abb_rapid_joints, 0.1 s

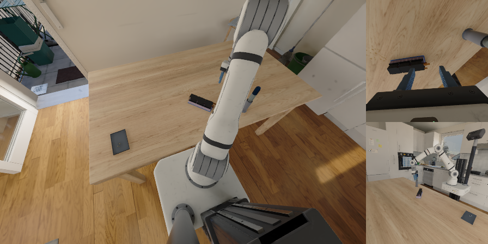R joints 41 35 92 3 65 11, 470 -338 949, -13 17 -98, -80 -61 0, 58. Torso joints 488. Base. Camera -13 127 1503, 48 -18 -86, -35 -94 0
MoveAbsJ [40.6,35.4,92.1,2.9,64.8,10.7], vmax, fine, tool0;
g_MoveTo 58.0;
Set_torso [488.2];
Set_base [0.0,0.0,0.0];

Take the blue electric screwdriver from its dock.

MoveAbsJ [44.7,32.2,93.3,0.9,64.2,8.1], vmax, fine, tool0;
Set_base [-0.1,0.0,0.0];
